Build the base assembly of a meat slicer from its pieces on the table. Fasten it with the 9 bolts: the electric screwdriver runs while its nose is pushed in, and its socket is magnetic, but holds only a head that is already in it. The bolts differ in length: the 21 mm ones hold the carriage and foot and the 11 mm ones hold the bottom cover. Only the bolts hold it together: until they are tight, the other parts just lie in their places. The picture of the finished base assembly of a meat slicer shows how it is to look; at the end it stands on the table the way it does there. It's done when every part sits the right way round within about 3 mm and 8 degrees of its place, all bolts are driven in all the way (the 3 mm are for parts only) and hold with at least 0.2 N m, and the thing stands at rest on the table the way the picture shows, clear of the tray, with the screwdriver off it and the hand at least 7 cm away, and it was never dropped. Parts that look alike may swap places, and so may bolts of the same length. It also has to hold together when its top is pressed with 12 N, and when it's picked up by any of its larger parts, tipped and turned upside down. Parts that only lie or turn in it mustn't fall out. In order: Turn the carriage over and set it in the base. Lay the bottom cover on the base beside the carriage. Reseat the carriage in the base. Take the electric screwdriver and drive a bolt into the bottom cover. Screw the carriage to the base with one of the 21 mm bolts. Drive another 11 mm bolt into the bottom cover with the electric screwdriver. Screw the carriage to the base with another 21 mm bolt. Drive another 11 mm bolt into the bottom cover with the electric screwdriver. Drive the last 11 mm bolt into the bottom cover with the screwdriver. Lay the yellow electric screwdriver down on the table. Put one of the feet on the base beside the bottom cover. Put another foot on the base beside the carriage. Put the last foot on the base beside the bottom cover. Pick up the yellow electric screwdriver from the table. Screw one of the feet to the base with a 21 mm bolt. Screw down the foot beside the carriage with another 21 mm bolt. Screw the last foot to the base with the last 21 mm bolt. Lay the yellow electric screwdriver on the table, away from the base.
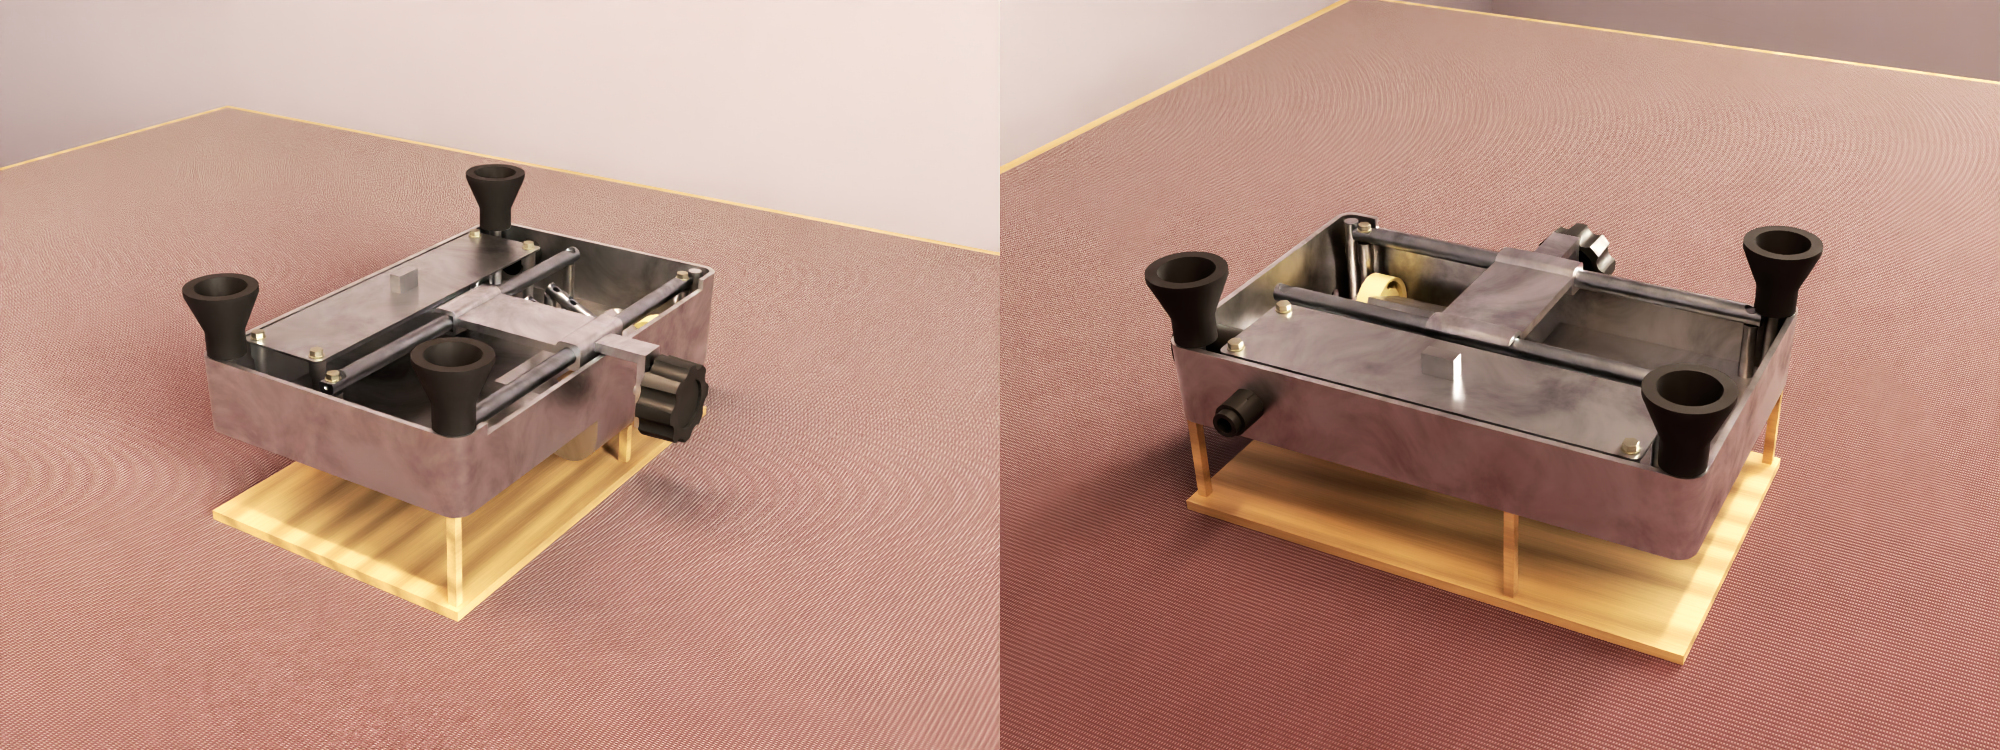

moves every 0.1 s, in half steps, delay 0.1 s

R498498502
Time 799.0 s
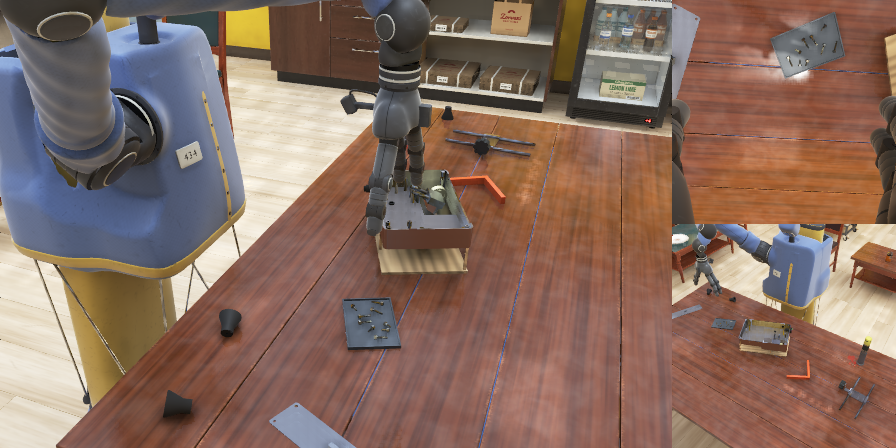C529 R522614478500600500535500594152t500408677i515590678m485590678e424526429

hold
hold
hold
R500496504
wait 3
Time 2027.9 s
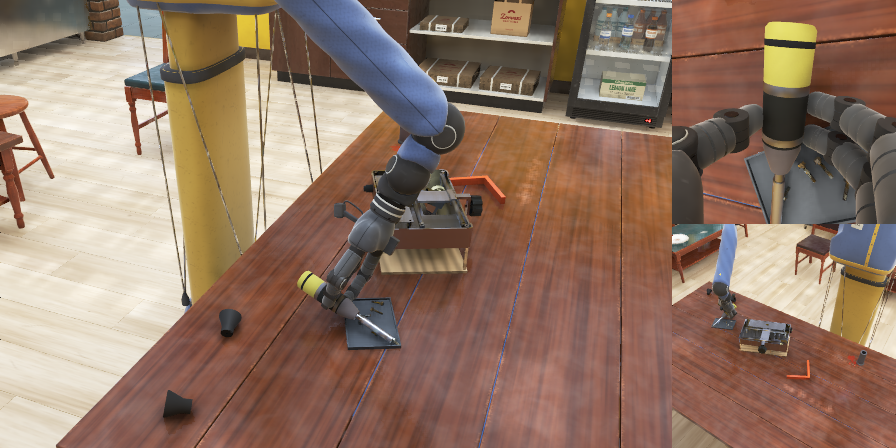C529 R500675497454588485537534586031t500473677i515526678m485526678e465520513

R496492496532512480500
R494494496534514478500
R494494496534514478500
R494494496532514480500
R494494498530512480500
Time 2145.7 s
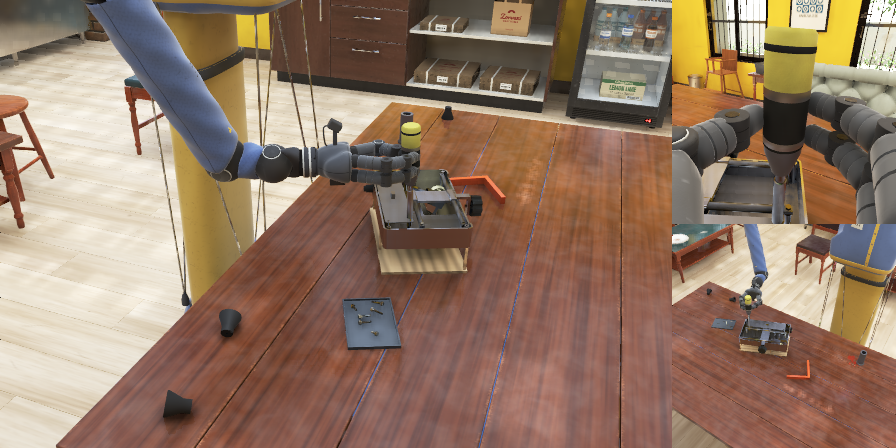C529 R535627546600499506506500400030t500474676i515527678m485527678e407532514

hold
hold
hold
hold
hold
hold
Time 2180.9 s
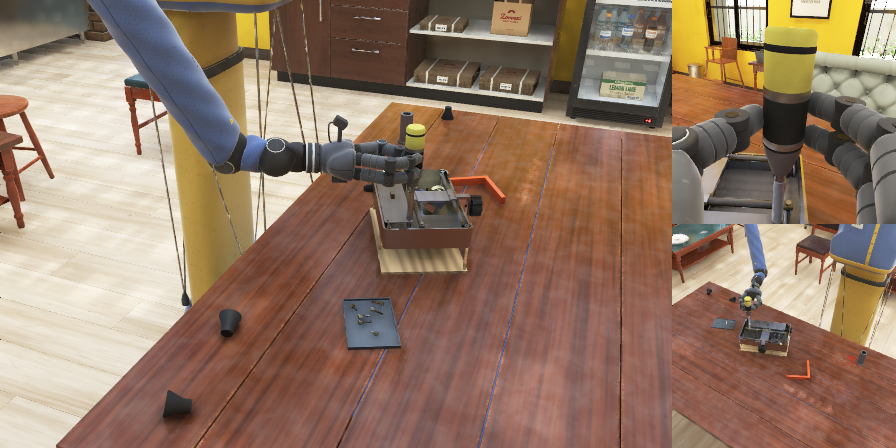C529 R536628546600505506506500400030t500473676i515527678m485527678e407528514

hold
hold
hold
hold
hold
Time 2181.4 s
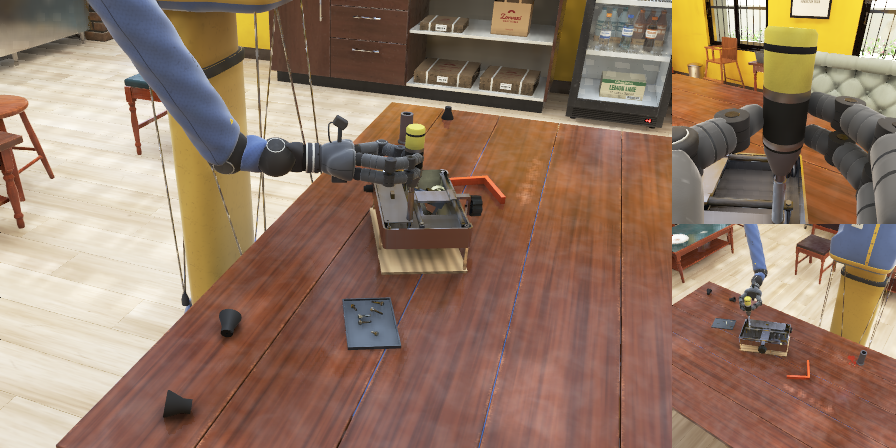C529 R536628546600505506506500400030t500473676i515527678m485527678e407528514

hold
hold
hold
hold
hold
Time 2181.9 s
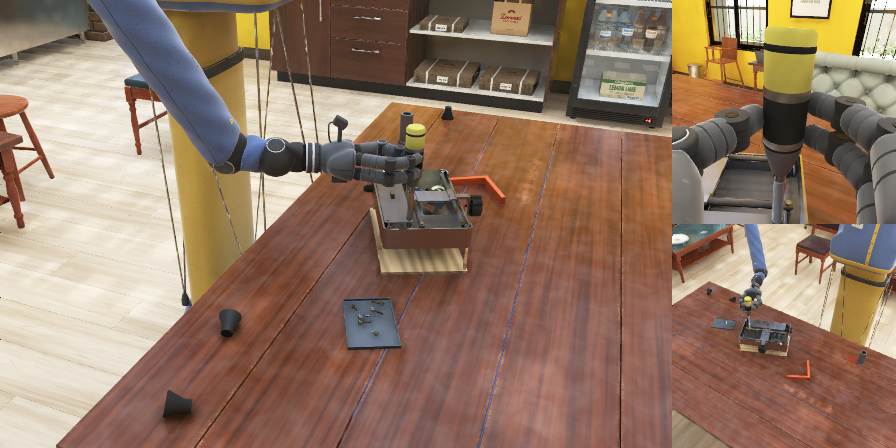C529 R536628546600505506506500400030t500473676i515527678m485527678e407528514

hold
hold
hold
hold
hold
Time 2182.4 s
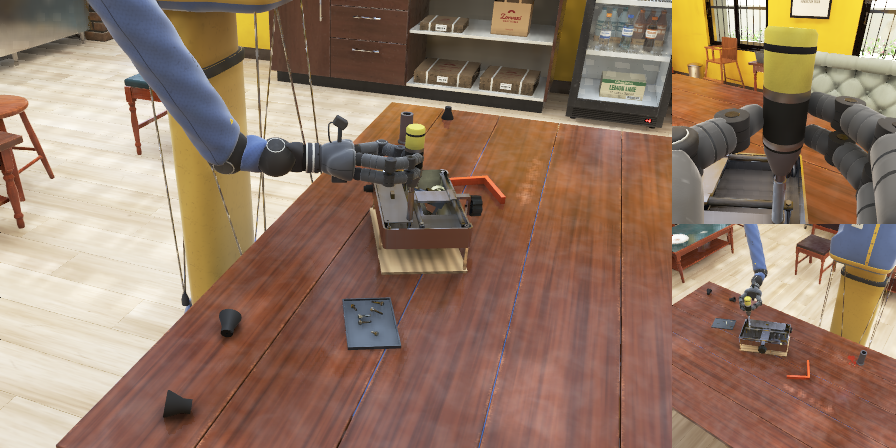C529 R536628546600505506506500400030t500473676i515527678m485527678e407528514

hold
hold
hold
hold
hold
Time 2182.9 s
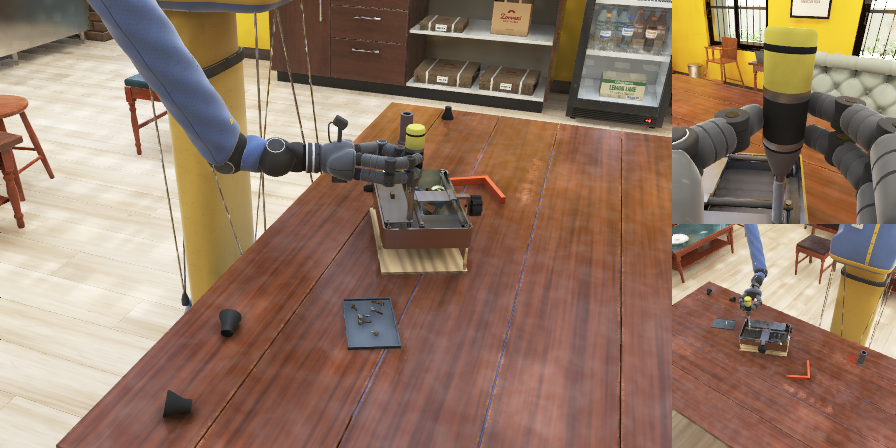C529 R536628546600505506506500400030t500473676i515527678m485527678e407528514

hold
hold
hold
hold
hold
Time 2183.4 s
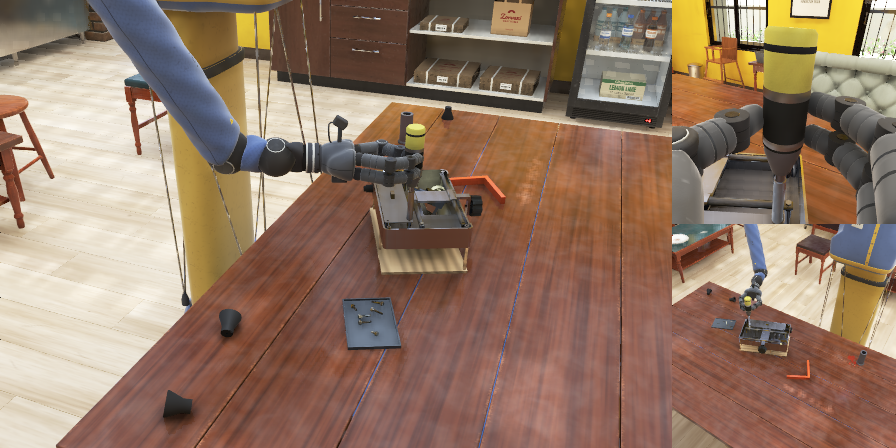C529 R536628546600505506506500400030t500473676i515527678m485527678e407528514

hold
hold
hold
hold
hold
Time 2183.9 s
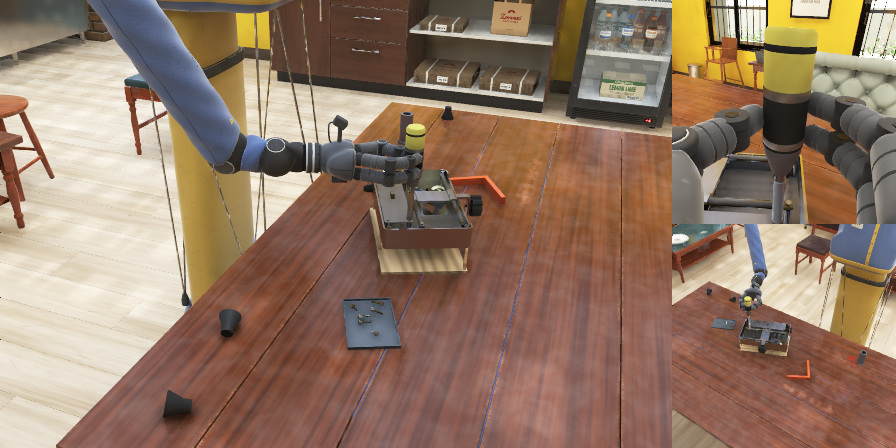C529 R536628546600505506506500400030t500473676i515527678m485527678e407528514

hold
hold
hold
hold
hold
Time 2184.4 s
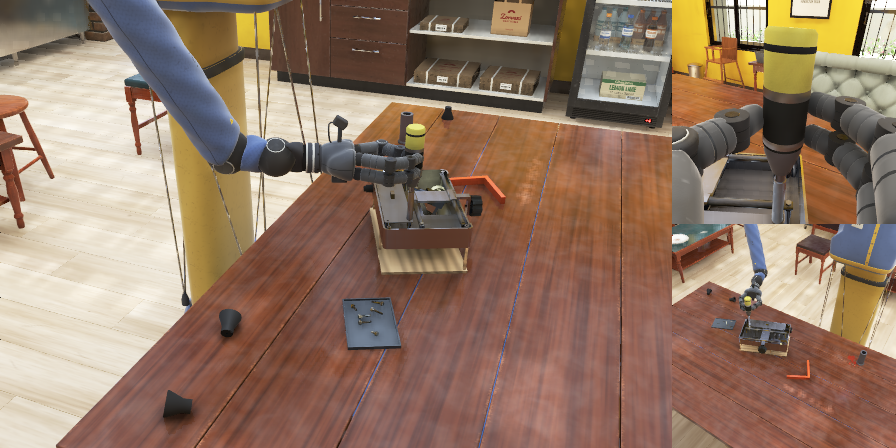C529 R536628546600505506506500400030t500473676i515527678m485527678e407528514

R500500504
hold
R498500502
R498500502
hold
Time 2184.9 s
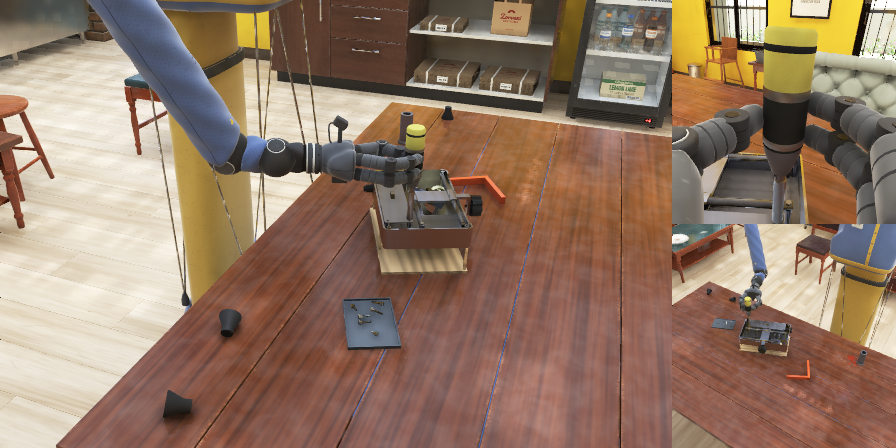C529 R536628546600505506506500400030t500473676i515527678m485527678e407529514

hold
R498502502
hold
hold
hold
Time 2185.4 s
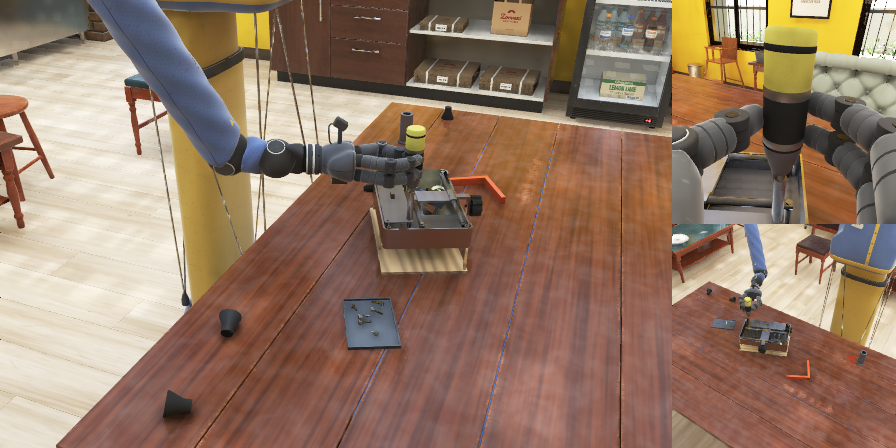C529 R536629546600505506506500400030t500474676i515527678m485527678e407529514

hold
hold
R498500504
hold
hold
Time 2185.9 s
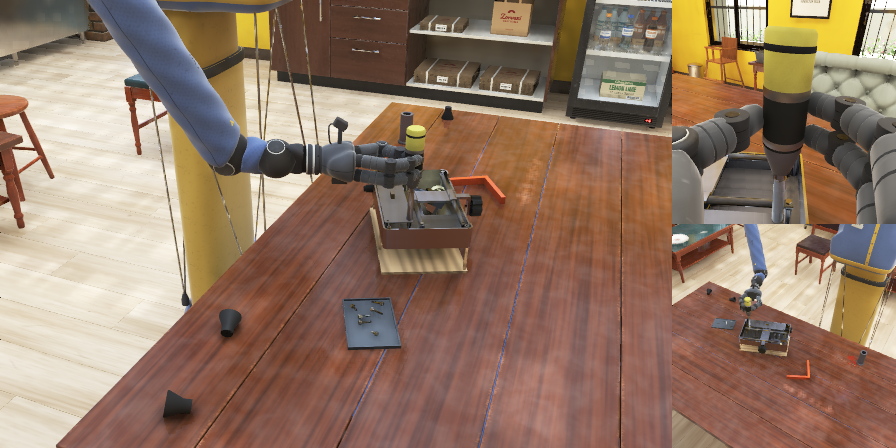C529 R536629546600505506506500400030t500474676i515527678m485527678e407529514

R498502502
hold
hold
hold
hold
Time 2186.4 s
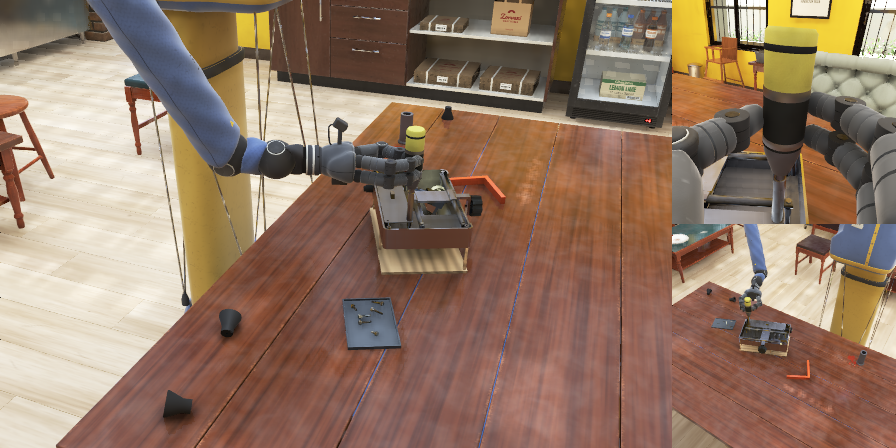C529 R536629546600505506506500400030t500474676i515527678m485527678e407529514

hold
hold
R498500504
R498502504
hold
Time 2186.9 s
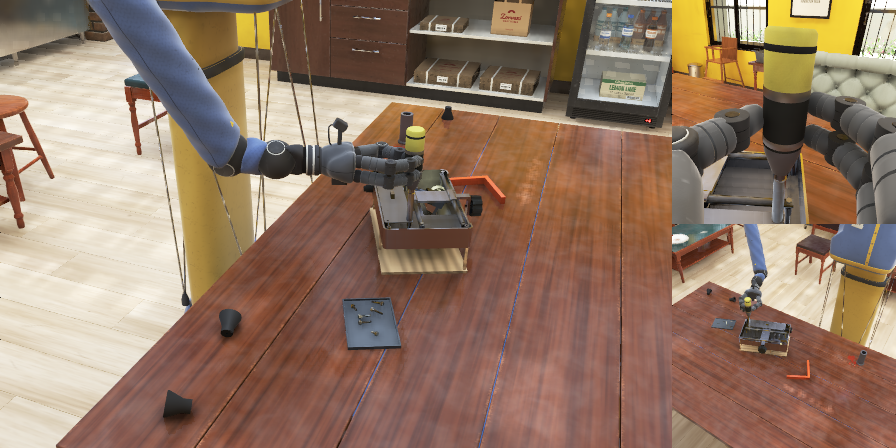C529 R536629546600505506506500400030t500474676i515527678m485527678e407529514

Rt500518494i500481494m500480493
Rm500481493
Rt500519493i500482494
Rt500520493
hold
